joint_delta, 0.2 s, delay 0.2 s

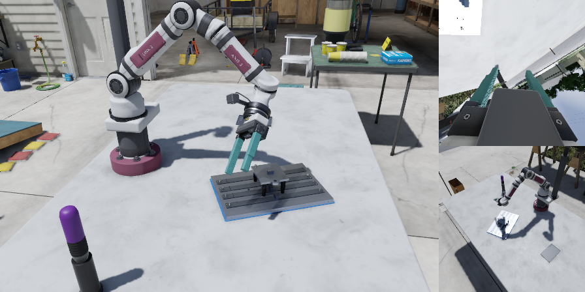R joints 7 43 93 -82 82 -30, 390 -247 925, -20 -78 -60, 62 -57 53, 63. Camera 501 -946 1355, -19 87 -46, 98 20 -3

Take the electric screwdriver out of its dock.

R661428472629418552504
